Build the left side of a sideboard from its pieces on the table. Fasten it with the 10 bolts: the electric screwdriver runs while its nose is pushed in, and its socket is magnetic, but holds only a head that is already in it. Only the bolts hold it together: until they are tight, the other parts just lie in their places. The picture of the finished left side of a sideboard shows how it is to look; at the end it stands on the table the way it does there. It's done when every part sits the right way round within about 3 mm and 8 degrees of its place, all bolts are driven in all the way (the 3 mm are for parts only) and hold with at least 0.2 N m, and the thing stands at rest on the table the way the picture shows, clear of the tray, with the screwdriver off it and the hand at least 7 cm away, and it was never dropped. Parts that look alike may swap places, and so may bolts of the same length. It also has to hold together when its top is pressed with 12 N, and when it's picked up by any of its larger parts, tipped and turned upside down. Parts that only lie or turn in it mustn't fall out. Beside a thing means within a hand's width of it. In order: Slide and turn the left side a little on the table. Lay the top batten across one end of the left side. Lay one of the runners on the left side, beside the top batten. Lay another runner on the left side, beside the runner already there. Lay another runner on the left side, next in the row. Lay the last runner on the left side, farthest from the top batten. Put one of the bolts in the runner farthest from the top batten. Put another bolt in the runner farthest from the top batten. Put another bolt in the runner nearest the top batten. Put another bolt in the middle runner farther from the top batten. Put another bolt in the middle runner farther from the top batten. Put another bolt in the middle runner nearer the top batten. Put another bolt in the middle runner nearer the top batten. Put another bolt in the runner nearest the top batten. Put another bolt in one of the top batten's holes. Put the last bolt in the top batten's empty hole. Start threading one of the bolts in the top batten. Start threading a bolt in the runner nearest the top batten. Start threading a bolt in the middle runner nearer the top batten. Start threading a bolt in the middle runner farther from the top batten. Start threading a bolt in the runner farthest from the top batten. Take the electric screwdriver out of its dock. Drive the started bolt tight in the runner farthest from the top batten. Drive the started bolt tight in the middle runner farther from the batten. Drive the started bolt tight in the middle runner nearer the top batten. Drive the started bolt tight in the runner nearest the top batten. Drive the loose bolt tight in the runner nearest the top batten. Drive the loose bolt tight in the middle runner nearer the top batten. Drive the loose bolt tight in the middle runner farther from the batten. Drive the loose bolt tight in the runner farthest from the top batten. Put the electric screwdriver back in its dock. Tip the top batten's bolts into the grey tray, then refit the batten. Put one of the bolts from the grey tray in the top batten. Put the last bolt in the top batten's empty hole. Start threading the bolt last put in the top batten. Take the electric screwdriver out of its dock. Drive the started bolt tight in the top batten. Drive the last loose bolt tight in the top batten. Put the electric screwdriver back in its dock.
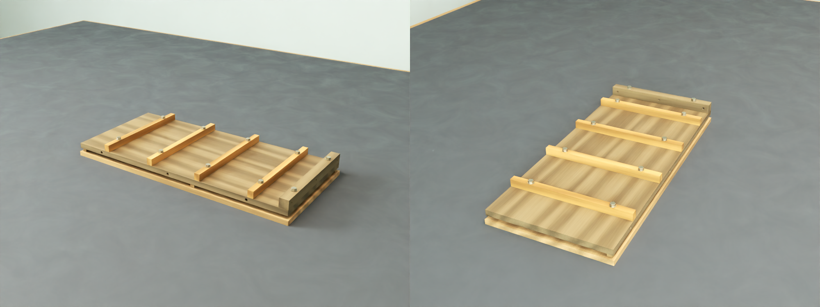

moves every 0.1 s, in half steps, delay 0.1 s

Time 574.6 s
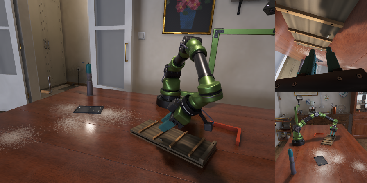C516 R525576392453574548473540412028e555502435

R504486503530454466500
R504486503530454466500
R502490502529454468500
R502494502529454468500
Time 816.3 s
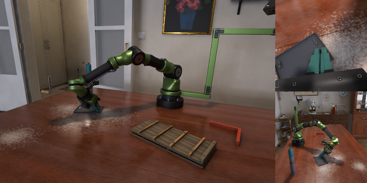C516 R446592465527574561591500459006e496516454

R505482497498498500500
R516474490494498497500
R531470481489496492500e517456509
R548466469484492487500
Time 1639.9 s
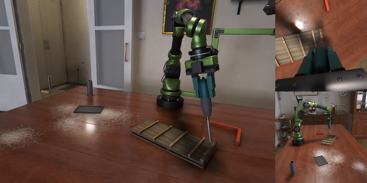C516 R558544381518598492574481436034e551476460

R493488428515500519500
R493496442512500516500
R495502459506500511500
R498504475
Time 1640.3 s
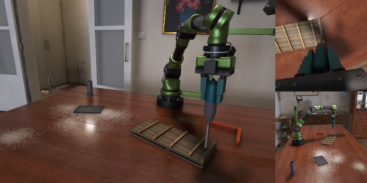C516 R556543367504600503576499435034e554492442

R500504490500500502500
hold
R500498500
hold
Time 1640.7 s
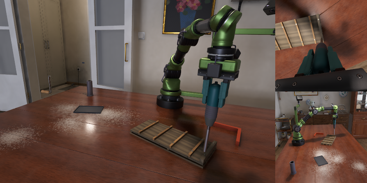C516 R556544365503600504576500435034e554494440

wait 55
R501500496
hold
R500502498
R500502498
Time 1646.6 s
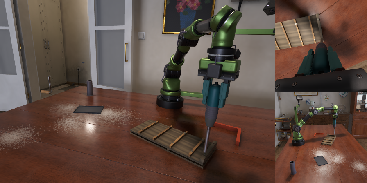C516 R556545365503600504576500435034e554494440

R500504500
R500504500
R500504500
R500504500
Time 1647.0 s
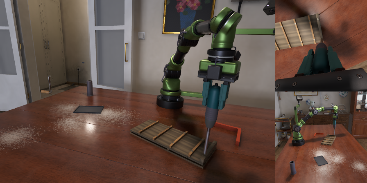C516 R556546365503600504576500435034e554494440

hold
R500508500
hold
R500508500
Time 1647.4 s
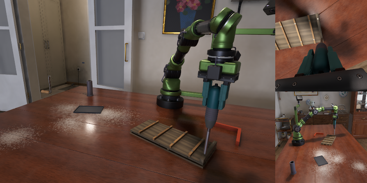C516 R556546365503600503576500435034e554494440

R500510500
hold
hold
hold
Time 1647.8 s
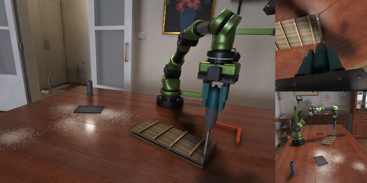C516 R556547365503600504576500435034e554494440

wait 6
R500506500
R498508500
R498510498
hold
hold
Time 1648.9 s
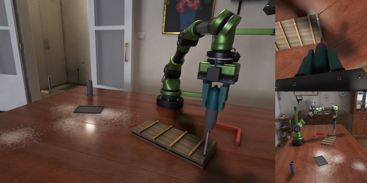C516 R556547364503600504576500435034e554495440

R498510500
hold
hold
hold
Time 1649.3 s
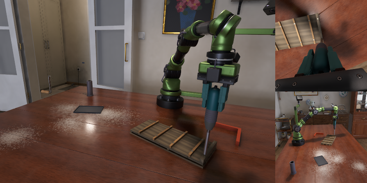C516 R556547364503600504576500435034e554494440

R498510498
hold
R498510500
hold
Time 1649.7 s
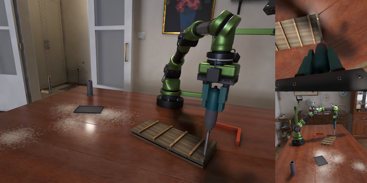C516 R556547364503600504576500435034e554494440

R500510500
hold
hold
hold
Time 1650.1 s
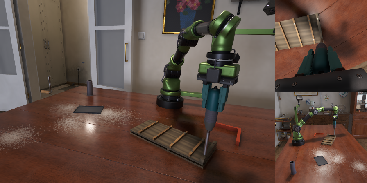C516 R556547364503600504576500435034e554494440

hold
R498510498
hold
hold
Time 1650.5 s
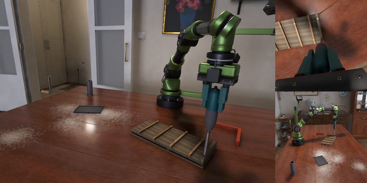C516 R556548364503600504576500435034e554495440

hold
R498510500
hold
hold
